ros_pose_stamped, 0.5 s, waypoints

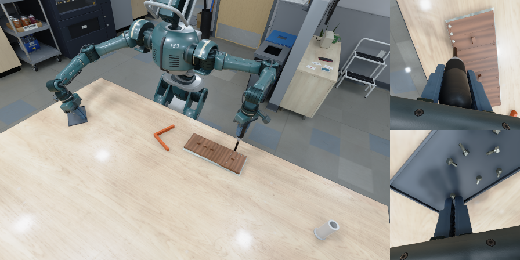R 529 -278 778, -16 33 -93, -90 -43 0, 3. L 283 549 930, 1 1 -100, 91 -42 0, 32. Base. Camera 1007 639 1612, -64 -29 -71, -49 87 9
right_pose: {position: {x: 0.5288, y: -0.2782, z: 0.7779}, orientation: {x: -0.832, y: 0.522, z: 0.160, w: 0.100}}
right_gripper: {position: 0.0035}
left_pose: {position: {x: 0.2826, y: 0.5486, z: 0.9299}, orientation: {x: -0.843, y: -0.537, z: -0.004, w: 0.001}}
left_gripper: {position: 0.0325}
base: {forward: 0.0000, left: 0.0000, turn_left: 0.000}

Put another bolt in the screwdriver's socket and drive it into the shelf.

right_pose: {position: {x: 0.5279, y: -0.2788, z: 0.7758}, orientation: {x: -0.832, y: 0.522, z: 0.160, w: 0.099}}
right_gripper: {position: 0.0002}
left_pose: {position: {x: 0.2821, y: 0.5455, z: 0.9310}, orientation: {x: -0.843, y: -0.537, z: -0.003, w: 0.001}}
left_gripper: {position: 0.0002}
base: {forward: 0.0000, left: -0.0001, turn_left: 0.000}
